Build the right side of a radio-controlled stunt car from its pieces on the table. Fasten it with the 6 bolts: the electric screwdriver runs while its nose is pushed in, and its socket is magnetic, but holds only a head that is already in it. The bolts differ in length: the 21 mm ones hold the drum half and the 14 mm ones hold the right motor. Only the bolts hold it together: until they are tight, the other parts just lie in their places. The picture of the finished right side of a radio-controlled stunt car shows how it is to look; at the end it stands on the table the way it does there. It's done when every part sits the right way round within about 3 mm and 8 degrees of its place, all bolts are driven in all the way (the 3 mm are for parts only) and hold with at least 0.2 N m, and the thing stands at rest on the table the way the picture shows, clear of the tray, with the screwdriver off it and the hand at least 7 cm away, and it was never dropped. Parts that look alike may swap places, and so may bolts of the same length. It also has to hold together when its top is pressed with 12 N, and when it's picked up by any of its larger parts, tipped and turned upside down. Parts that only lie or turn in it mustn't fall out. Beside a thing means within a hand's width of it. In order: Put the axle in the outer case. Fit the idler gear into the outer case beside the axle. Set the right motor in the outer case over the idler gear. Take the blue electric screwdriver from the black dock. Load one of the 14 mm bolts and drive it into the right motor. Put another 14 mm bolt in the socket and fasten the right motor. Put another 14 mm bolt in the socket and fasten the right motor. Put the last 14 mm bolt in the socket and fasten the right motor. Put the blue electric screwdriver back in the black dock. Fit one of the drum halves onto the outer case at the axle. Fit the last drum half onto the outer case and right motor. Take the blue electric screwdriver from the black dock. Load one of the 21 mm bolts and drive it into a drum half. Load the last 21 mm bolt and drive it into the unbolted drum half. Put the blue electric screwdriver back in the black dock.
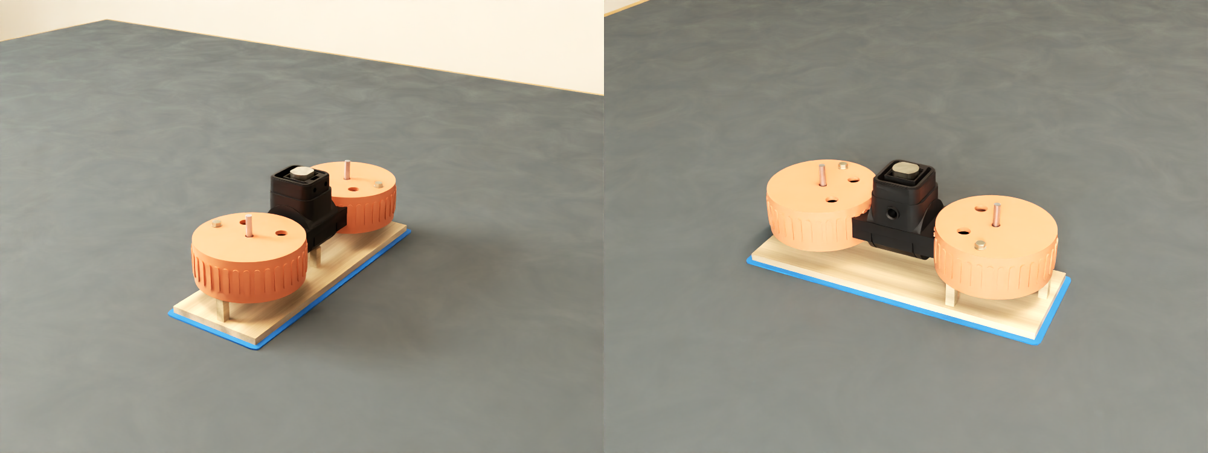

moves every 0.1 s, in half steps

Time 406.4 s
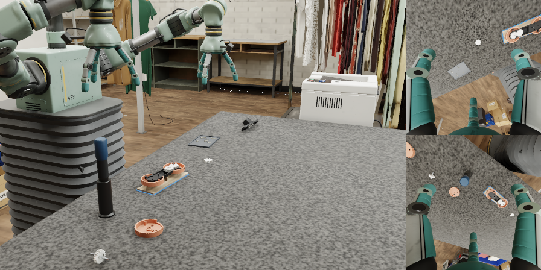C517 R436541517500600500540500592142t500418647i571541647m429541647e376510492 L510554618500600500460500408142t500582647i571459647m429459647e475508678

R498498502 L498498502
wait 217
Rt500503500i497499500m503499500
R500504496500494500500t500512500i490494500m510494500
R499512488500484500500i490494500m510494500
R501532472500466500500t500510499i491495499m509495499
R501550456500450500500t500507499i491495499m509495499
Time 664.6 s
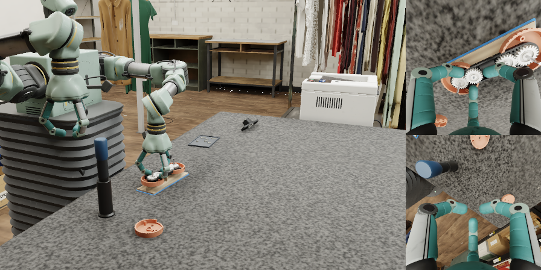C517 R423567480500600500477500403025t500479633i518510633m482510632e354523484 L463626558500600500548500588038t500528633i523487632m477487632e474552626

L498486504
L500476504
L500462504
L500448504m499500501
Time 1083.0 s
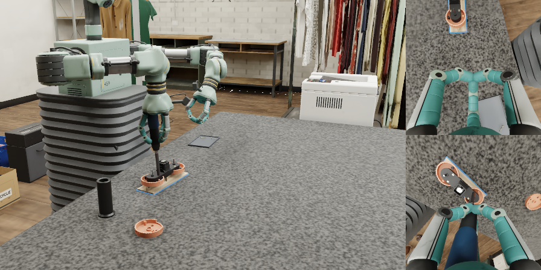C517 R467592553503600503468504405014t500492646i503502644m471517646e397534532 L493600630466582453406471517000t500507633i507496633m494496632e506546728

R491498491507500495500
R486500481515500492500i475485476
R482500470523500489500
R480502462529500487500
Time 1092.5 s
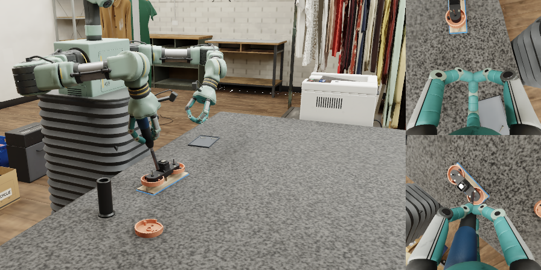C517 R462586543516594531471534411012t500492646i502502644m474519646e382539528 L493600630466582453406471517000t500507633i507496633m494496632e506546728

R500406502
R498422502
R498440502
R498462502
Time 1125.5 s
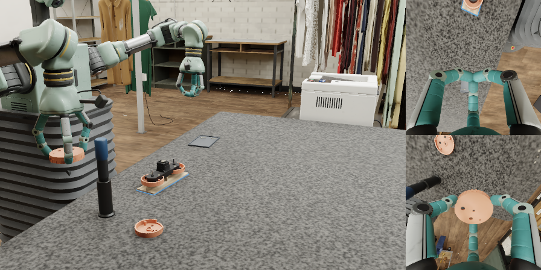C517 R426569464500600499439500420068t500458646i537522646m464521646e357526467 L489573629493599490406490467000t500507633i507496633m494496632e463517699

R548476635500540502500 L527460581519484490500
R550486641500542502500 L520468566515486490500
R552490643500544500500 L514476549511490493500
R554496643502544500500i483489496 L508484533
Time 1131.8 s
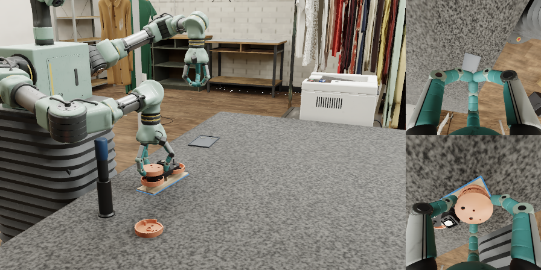C517 R460617552499600500400499501068t500459646i537522646m464521646e414563499 L494567643500600500409500458000t500507633i507496633m494496632e458513704

R500506498
hold
R498500500
R496500502
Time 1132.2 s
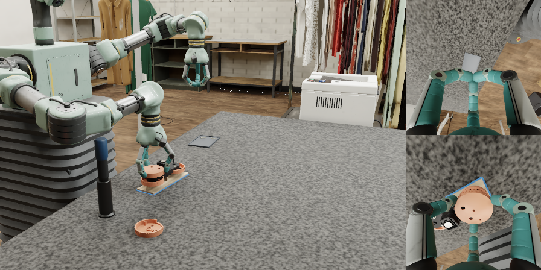C517 R460617552500600501400500501068t500459646i537522646m464521646e413564499 L494567643500600500409500458000t500507633i507496633m494496632e458513704

R494502503
Rm516492496
R496502498
Ri482490496
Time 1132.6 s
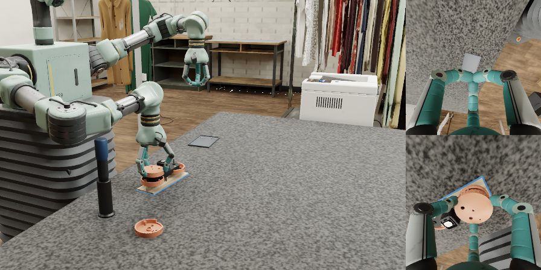C517 R460617552500600501400500501062t500461646i534520645m467520646e413564499 L494567643500600500409500458000t500506632i506497632m494496631e458513704

R497502494t500514497i482490496m516490496
R498506496 Li496502497
R500498498500500500500t500512498i484490496m513491497
Rt500510498i483489495m509494499
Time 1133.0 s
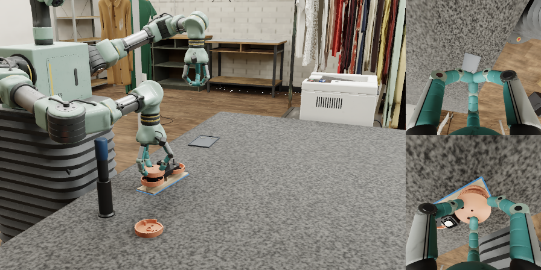C517 R460617551500600501400500501043t500471644i531519646m481512641e413564499 L494567643500600500409500458000t500506632i506497632m494496631e458513704

Ri482489494
Rt500509498m505497499
hold
R498498502
hold
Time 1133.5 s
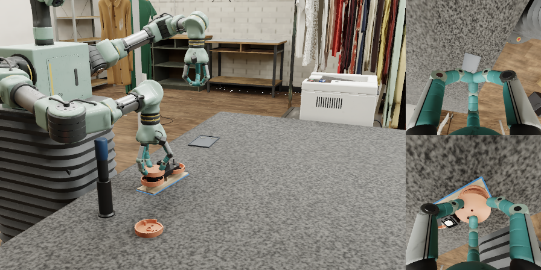C517 R460616551500600501400500501040t500472645i530519646m482511643e413563499 L494567643500600500409500458000t500506632i505497632m494496631e458513704

Ri483488494
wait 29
R498496502
R496494502
R496492500502496498500
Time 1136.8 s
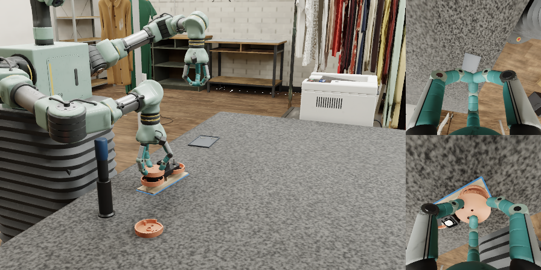C517 R460616552500600501400500501040t500472645i530519646m482511643e413563499 L494567643500600500409500458000t500506632i505497632m494496631e458513704

R496490498502494496500
R496488496501492494500
R496490496501492492500
R496492496
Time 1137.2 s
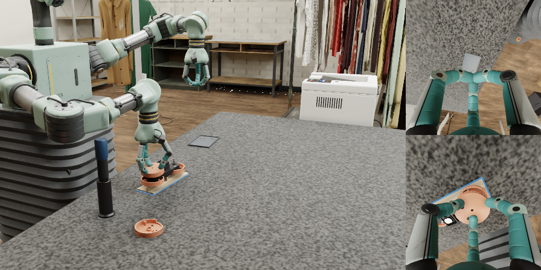C517 R460615551503600501400503497038t500473645i527518646m483510642e412563497 L494567643500600500409500458000t500506632i505497632m494496631e458513704

R496494496502494496500
hold
hold
hold
hold
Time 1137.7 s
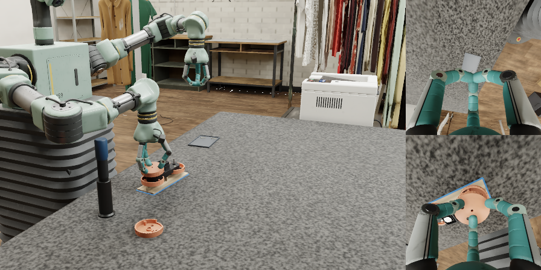C517 R459615551504600502400504495037t500473645i526518646m483509642e412563496 L494567643500600500409500458000t500506632i505497632m494496631e458513704

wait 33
R498498500498500500500
R498496500494500501500
R498496500488498501500
R498496500484498504500
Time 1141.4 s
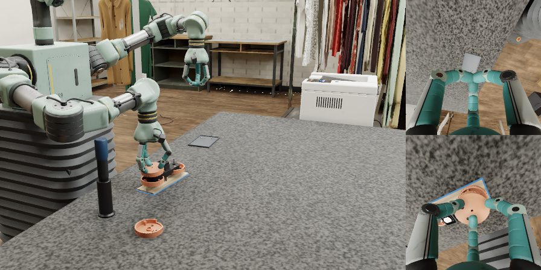C517 R459615551504600499400504494037t500473645i526518646m483509642e413562497 L494567643500600500409500458000t500506632i505497632m494496631e458513704

R498496500482498504500
R498496500483498506500
R500496498486498504500
R498496498490498503500
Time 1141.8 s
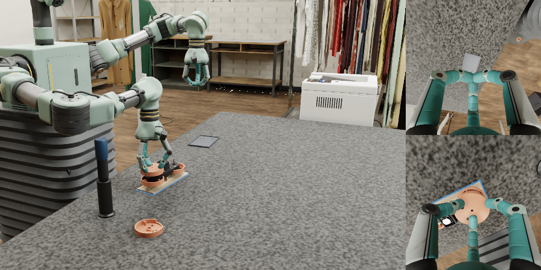C517 R460614551501600490400501493037t500473645i526518646m483509642e416558500 L494567643500600500409500458000t500506632i505497632m494496631e458513704

R498498498
hold
hold
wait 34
R498500498498496500500
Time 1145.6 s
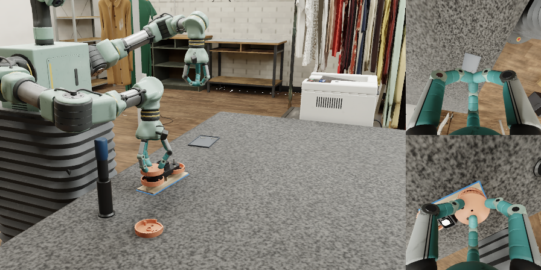C517 R460614551501599488400500492037t500473645i526518646m483509642e417557501 L494567643500600500409500458000t500506632i505497632m494496631e458513704

R498502500498494500500
R498502500
R498502500498494498500
R500502498
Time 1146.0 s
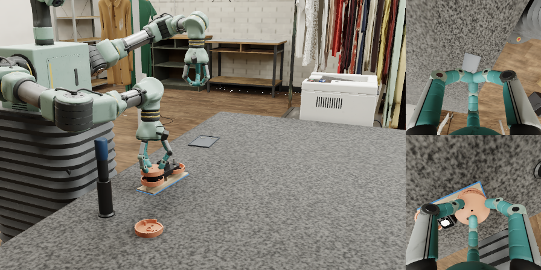C517 R460615551501599487401500490037t500473645i526518646m483509642e417557502 L494567643500600500409500458000t500506632i505497632m494496631e458513704

hold
R498500500
R496500500
R494500501
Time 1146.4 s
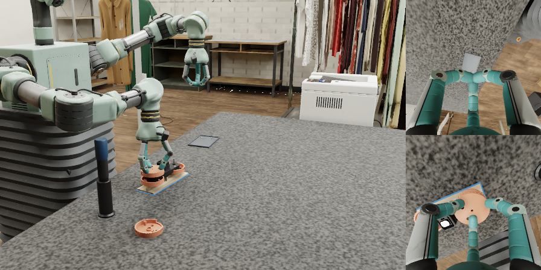C517 R460616551502599487401500489037t500473645i526518646m483509642e417557502 L494567643500600500409500458000t500506632i505497632m494496631e458513704

R496500498
R496500496
R498500496
R500502498
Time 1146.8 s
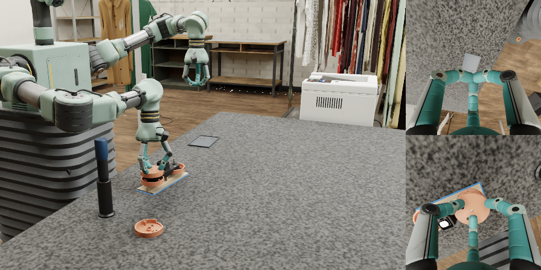C517 R460616550502599487401500489033t500474645i523516645m484509642e417558501 L494567643500600500409500458000t500506631i505497632m494497631e458513704

hold
R498500502
R498500502
R496500502
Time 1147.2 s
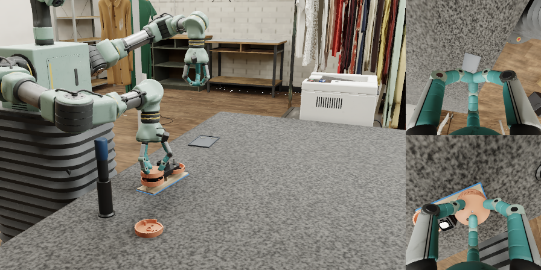C517 R460617550502599487401500489032t500474645i523516645m484509642e417558502 L494567643500600500409500458000t500505632i505497632m495497631e458513704

R494500501
R494500499
R496500496
R498500496t500509498i493495498m505497499
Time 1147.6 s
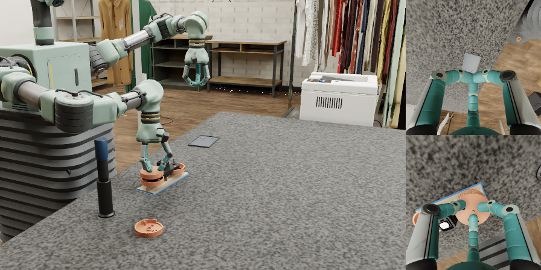C517 R460617550502599487401501488022t500476644i514508641m485509642e417558502 L494567644500600500409500458000t500505631i505497632m495497631e458513704

R496502496
R496502498500498502500
R494502499t500508497m505497498
R494502499
